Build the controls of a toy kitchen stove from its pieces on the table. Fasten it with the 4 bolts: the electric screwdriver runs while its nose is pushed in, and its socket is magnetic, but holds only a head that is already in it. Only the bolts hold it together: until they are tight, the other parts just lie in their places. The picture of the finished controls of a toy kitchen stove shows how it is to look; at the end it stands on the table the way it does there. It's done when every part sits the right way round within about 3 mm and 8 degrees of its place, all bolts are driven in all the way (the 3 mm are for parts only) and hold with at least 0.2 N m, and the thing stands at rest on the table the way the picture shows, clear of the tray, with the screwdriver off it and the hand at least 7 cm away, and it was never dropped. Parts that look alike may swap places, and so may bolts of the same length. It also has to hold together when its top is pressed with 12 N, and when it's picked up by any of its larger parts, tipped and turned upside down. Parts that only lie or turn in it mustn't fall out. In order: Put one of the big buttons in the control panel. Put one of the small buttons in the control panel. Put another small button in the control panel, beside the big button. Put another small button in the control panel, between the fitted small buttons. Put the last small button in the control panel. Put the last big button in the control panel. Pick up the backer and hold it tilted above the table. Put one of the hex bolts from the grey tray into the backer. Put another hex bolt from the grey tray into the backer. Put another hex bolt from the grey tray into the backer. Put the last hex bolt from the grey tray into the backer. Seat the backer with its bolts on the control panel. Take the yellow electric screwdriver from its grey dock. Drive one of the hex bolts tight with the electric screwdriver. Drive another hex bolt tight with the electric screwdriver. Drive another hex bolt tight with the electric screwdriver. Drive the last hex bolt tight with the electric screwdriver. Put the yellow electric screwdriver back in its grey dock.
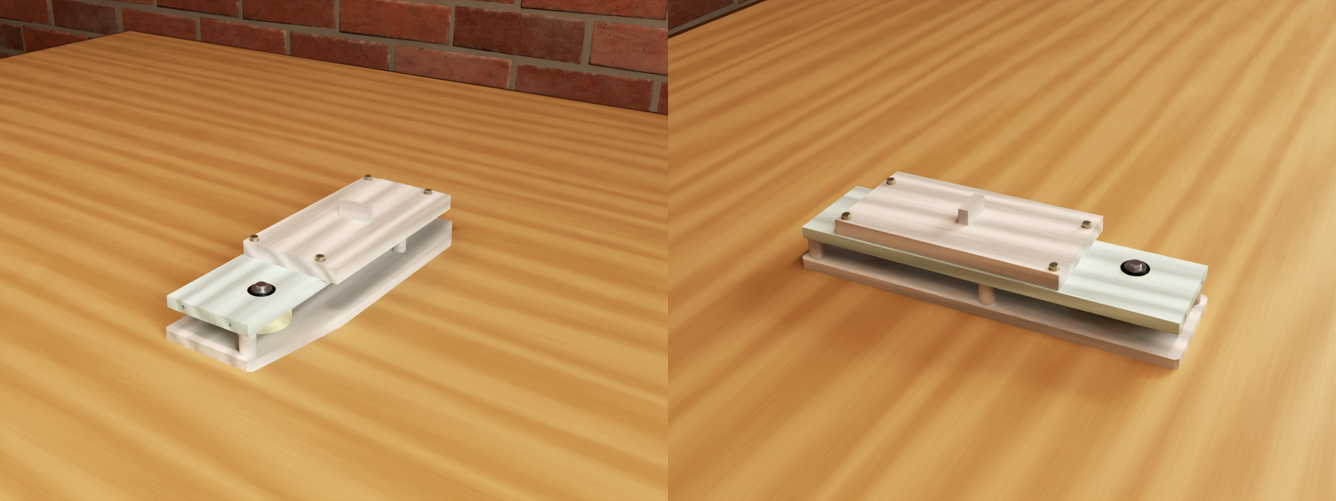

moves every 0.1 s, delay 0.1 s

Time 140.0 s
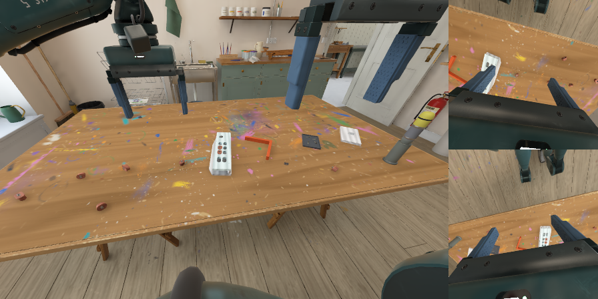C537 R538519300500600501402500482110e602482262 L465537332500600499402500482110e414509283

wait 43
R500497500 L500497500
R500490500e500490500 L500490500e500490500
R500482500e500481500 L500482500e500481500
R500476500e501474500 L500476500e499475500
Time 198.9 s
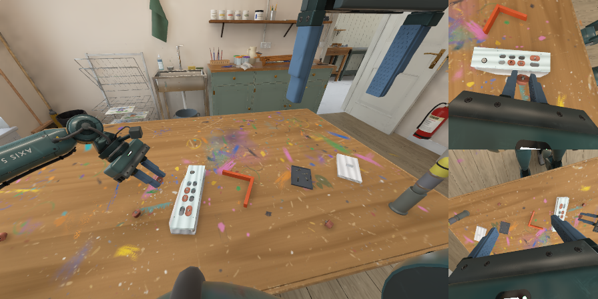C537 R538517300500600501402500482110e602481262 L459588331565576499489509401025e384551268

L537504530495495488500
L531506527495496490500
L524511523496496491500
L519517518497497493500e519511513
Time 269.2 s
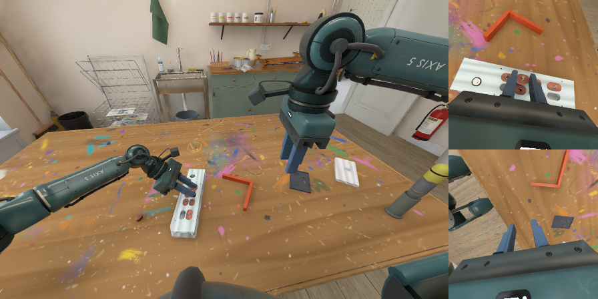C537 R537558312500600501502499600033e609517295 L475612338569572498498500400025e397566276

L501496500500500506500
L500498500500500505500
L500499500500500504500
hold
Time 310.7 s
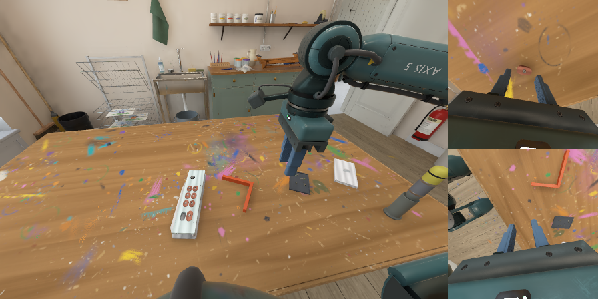C537 R537560312500600501502499600033e609518295 L308620277501600500589499454050e370552237

L499515499
L499511500
L500507500
L500503500
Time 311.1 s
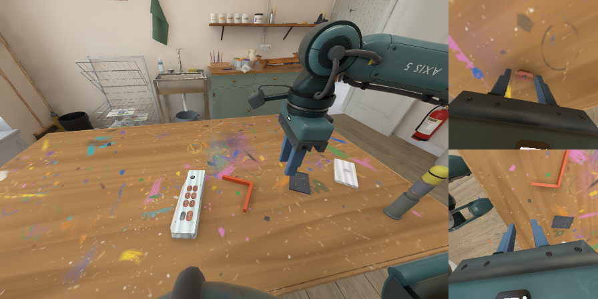C537 R537560312500600501502499600033e609518295 L308625277501600500589499454050e371554240

hold
hold
hold
L500500500
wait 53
L500500500500500500460
L500500500500500500460
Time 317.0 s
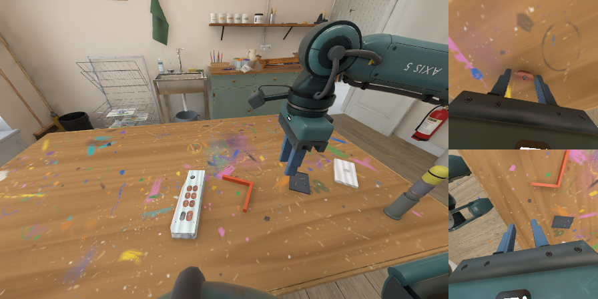C537 R537560312500600501502499600033e609518295 L308625277501600500589499454045e371555240

L500500500500500500460
L500500500500500500464
hold
L500495500
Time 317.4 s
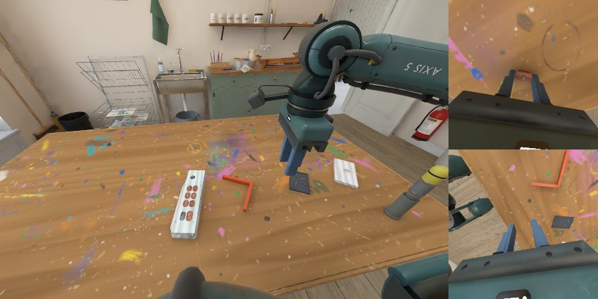C537 R537560312500600501502499600033e609518295 L308625277501600500589499454034e371555240

L500488500
L501479500
L502472499
L509470501500502499500
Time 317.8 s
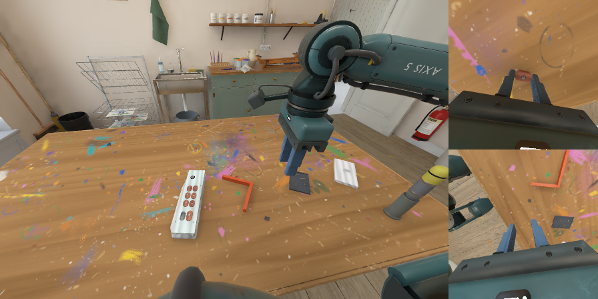C537 R537560312500600501502499600033e609518295 L308617277501600500589500454034e369550235

L519472503500504499500
L533476506500507498500
L544479508500508497500
L552482512500510496500
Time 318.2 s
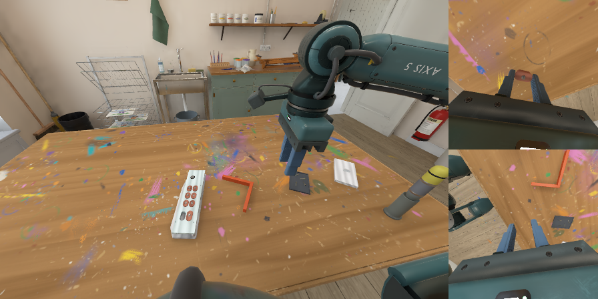C537 R537560312500600501502499600033e609518295 L320607279502600500584498446034e368545222

L556485514500510496500
L556488515501510496500
L553491514501510496500
L552493514501511496500
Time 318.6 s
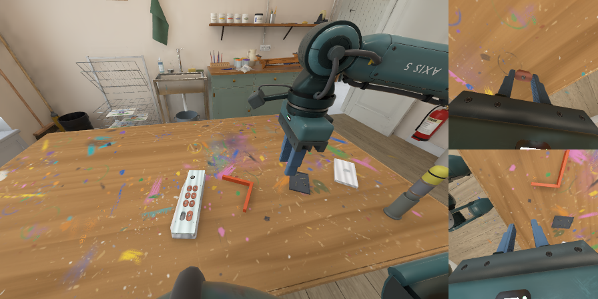C537 R537560312500600501502499600033e609518295 L343601285506600500575495435034e368543215

L553495513500511496500
L553495513501511496500
L552496515501510496500
L551497516501510496500
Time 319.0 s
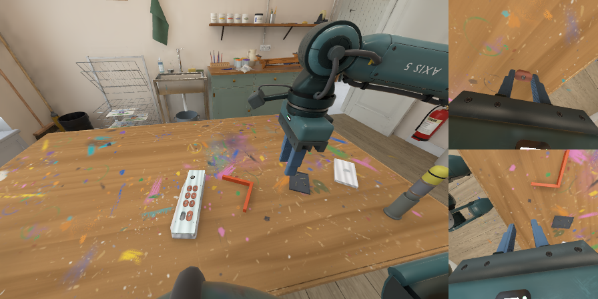C537 R537560312500600501502499600033e609518295 L364599290511599500564493424034e368543216

L552497516501511496500
L553495515501511496500
L554495514502510496500e500500518
L554496514502510497500
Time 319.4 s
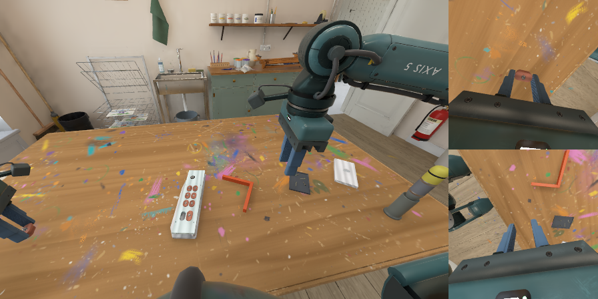C537 R537560312500600501502499600033e609518295 L386597297516599499551491415034e368545222

L555497516502510497500
L556498516502511497500
L555497516502511496500e505503532
L555497514502510496500
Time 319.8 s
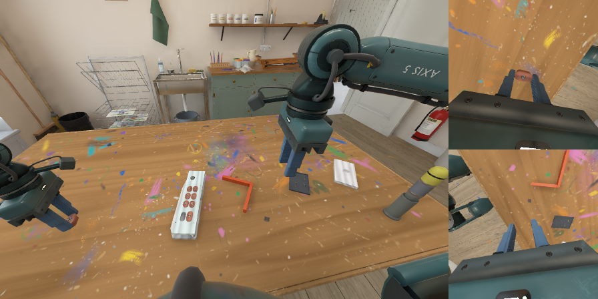C537 R537561312500600501502499600033e609518295 L409597303519598499537492408034e369547234

L554498513502510496500
L554501513502510497500
L552502513503510497500e513504536
L550503514503510497500
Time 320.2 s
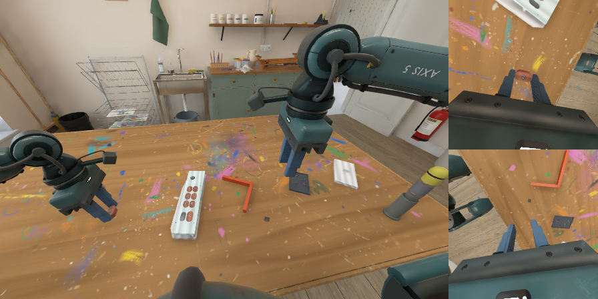C537 R537560312500600501502499600033e609518295 L431597309523597499523493403034e373548249

L549504514503510496500
L549506513503510496500
L548507511503509497500
L545508510502508497500
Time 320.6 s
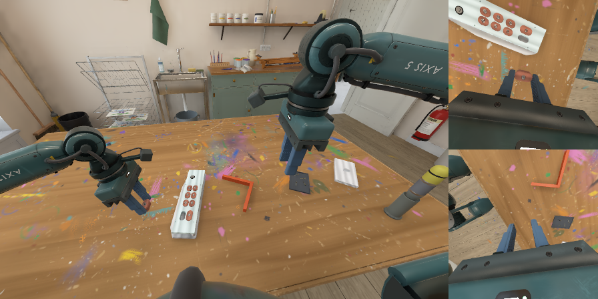C537 R537559312500600501502499600033e609518295 L452598314528596499509496400034e381551264

L541510510502507498500
L533514508502506498500
L526518506502505498500
L515520504
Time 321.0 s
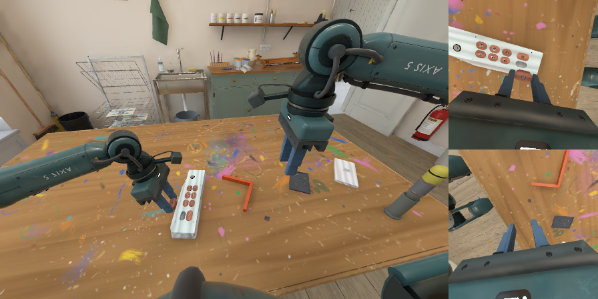C537 R537560312500600501502499600033e609518295 L466604318530595498500498400034e390555273

L506520503
L501518501
L500516499e500503498
L499511499
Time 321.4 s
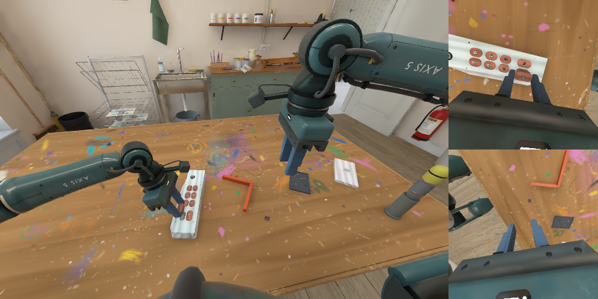C537 R537560312500600501502499600033e609518295 L468612318531595498499499400034e391558274

L499508500
hold
L500502500
hold
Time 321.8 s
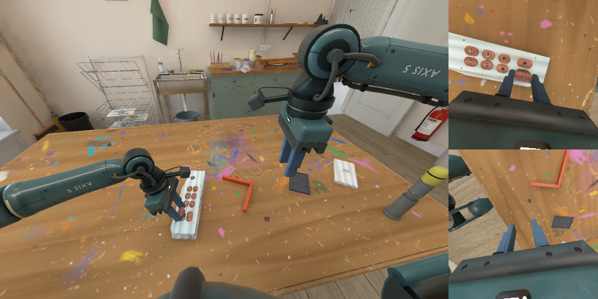C537 R537561312500600501502499600033e609518295 L467615318531595499499499400034e391559273

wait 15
L501502500501500499500
L501504501502501499500
L501505501
L501505500
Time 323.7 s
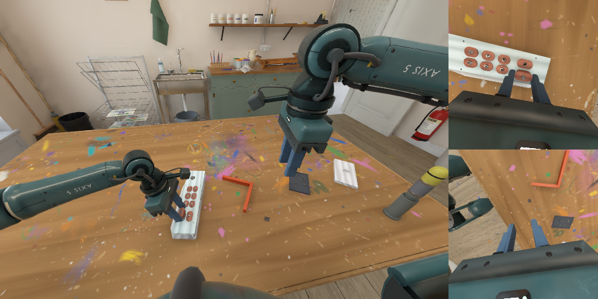C537 R537561312500600501502499600033e609518295 L468616318532595500498501400034e391560273

L500505500
L500504500
L499503500
L499502498
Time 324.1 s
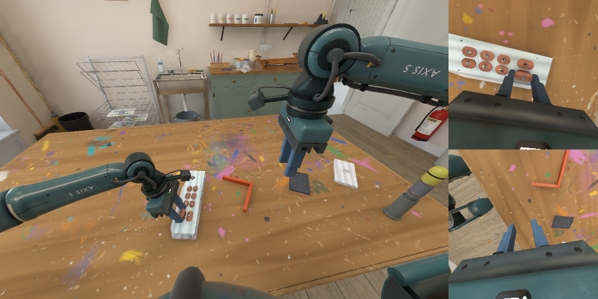C537 R537561312500600501502499600033e609518295 L468618318532595500498501400034e391561273

L499501499
L500501501
L500501502500500502500
L500501500500500505500
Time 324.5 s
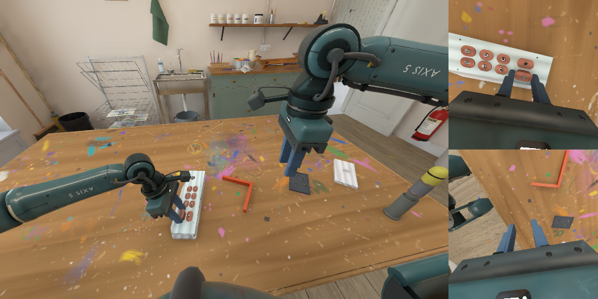C537 R537561312500600501502499600033e609518295 L467618318531595500498500400034e391561273

L500501500501499509500
L500501501501500511500
L500500501500500512500
L500501500500500512500
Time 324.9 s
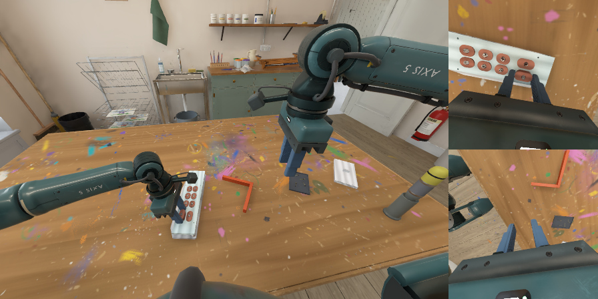C537 R537561312500600501502499600033e609518295 L468618318516599500498501400034e396559278

L501501500500500511500
L501501500500500510500
L500501500500500508500
L500503500
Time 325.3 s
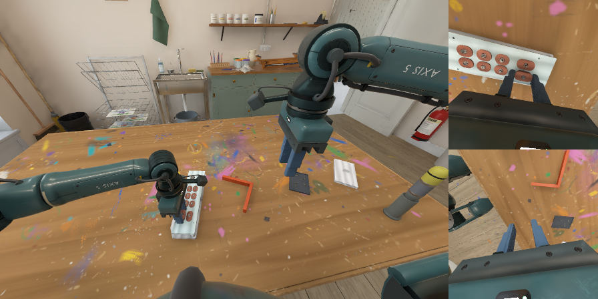C537 R537561312500600501502499600033e609518295 L468619318502600501498501400034e401557282

hold
hold
hold
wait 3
L500501500500500500514
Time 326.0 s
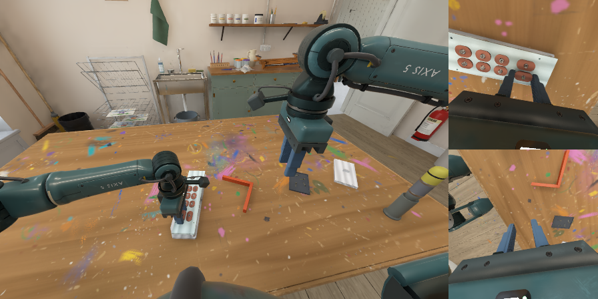C537 R537561312500600501502499600033e609518295 L468619318501600500498501400034e401557283

L500501500500500500508
hold
hold
hold
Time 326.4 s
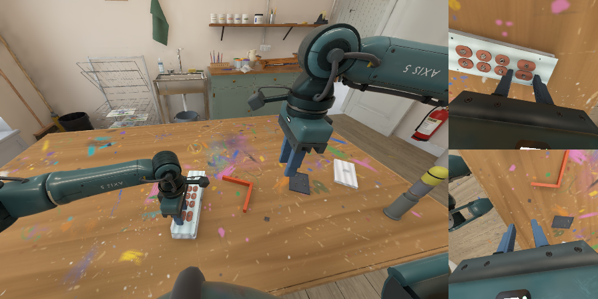C537 R537561312500600501502499600033e609518295 L468619319501600501498501400042e401557283

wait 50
L500500499
L500495499
L500488500
L500479500
L500475500500500500488
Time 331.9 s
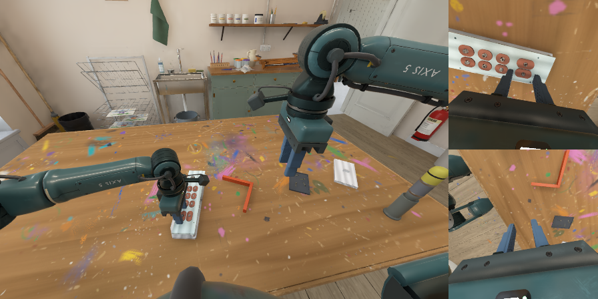C537 R537561312500600501502499600033e609518295 L468615318501600500498500400042e401555283

L505476505500502500500
L512481511500505501500
L522488520500508501500
L530495527500511500500
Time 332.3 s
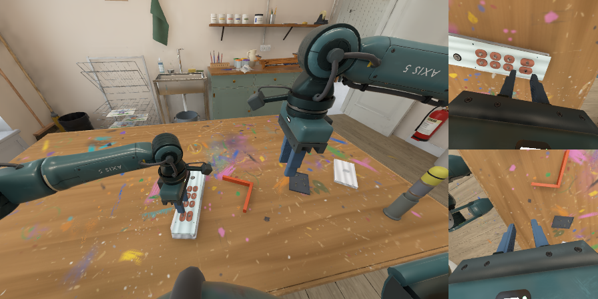C537 R537560312500600501502499600033e609518295 L473607323501600500492500400030e406551287

L534501532500513500500
L536504533500514500500
L538506531500514501500
L539507530500514501500
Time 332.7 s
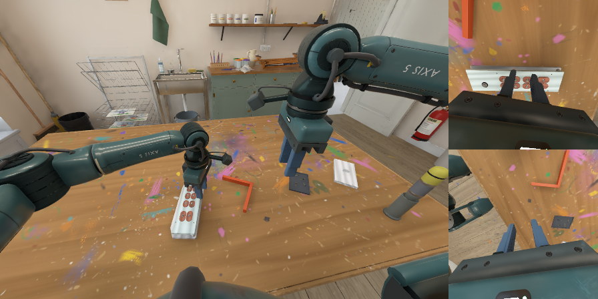C537 R537561312500600501502499600033e609518295 L487608336500600499473499404030e425551295

L536507528501513500500
L530506525501511500500
L523505521501509500500
L518504517500507500500
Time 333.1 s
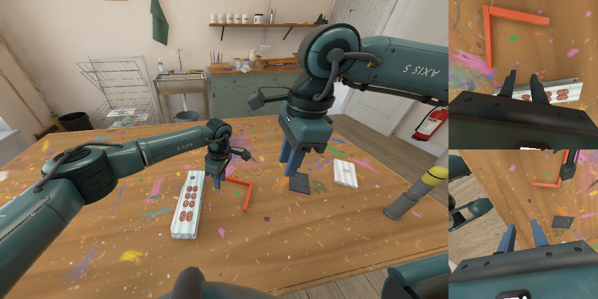C537 R537561312500600501502499600033e609518295 L500610346500600499458499409030e444551297

L512504512500505500500
L507502508501504500500
L503501504
hold
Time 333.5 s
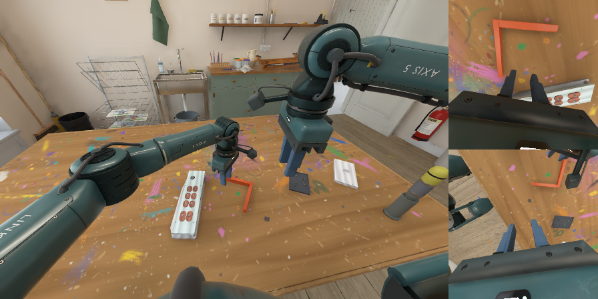C537 R537561312500600501502499600033e609518295 L504611350500600499452499412030e451551297

hold
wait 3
B500499500
B500497500
B500494500
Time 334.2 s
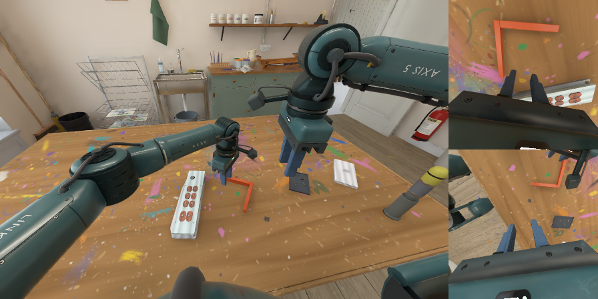C537 R537561312500600501502499600033e609518295 L504611350500600500452500412030e451552297

B500491500
B500489500
B500486500
B500484500
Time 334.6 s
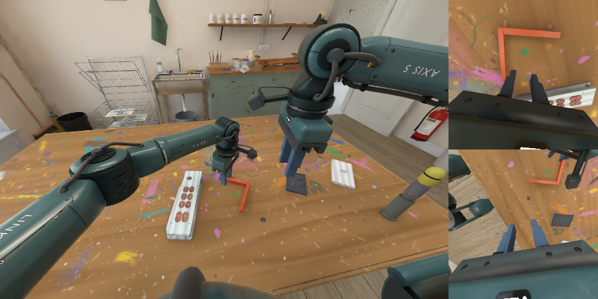C537 R537561312500600501502499600033e608518295 L504611350500600499452500412030e450552297

B500481500
B500478500
B500476500
B500474500
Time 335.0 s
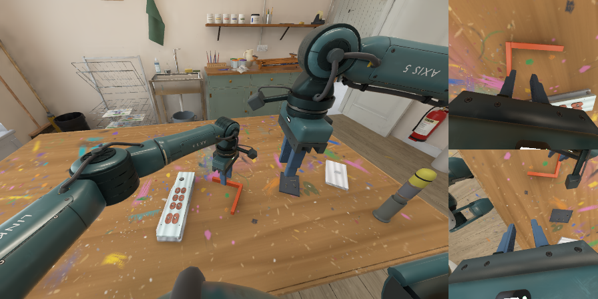C537 R537561312500600501502499600033e609518295 L504611350500600499453500412030e450552297

B501472499
B501470499
B500468500
B500467500
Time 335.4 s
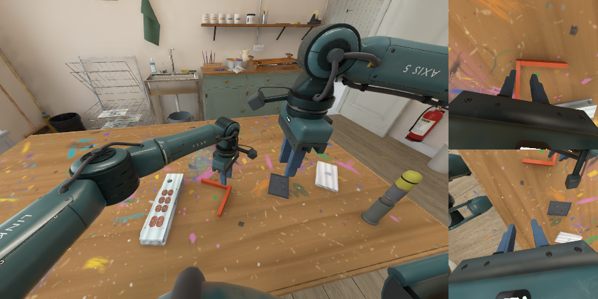C537 R537561312500600501502499600033e607518294 L504611350500600499453499412030e449552297

L500500500 B500465500
B500464500
B500462500
B501461500
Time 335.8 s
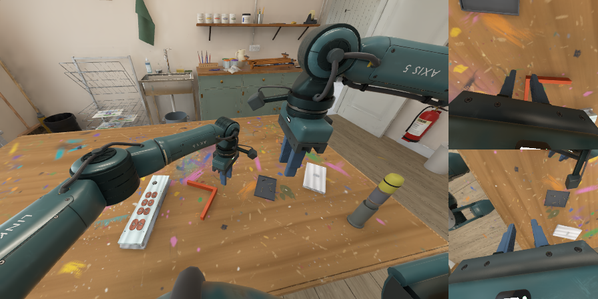C537 R537561312500600501502499600033e609518295 L504611350500600499453500412030e451552297

B501460500
B500459500
B500459499
B500459499
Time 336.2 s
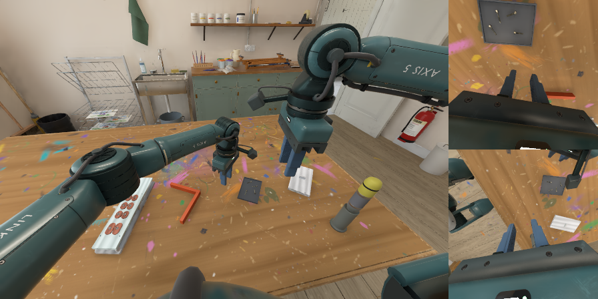C537 R537561312500600501502499600033e609518295 L504611350500600499452500412030e451552297

B500459500
B500458500
B501458500
B501458499
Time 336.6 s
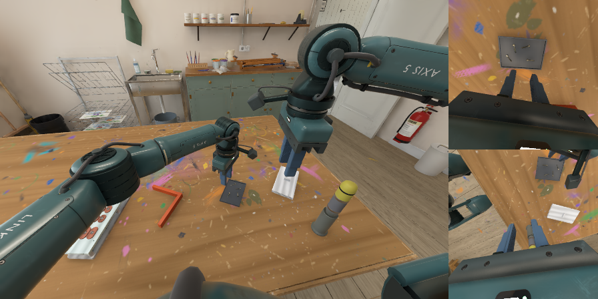C537 R537560312500600501502499600033e609518295 L504611350500600500452500412030e451552297

B500459500
B500460500
B500461500
B500461499
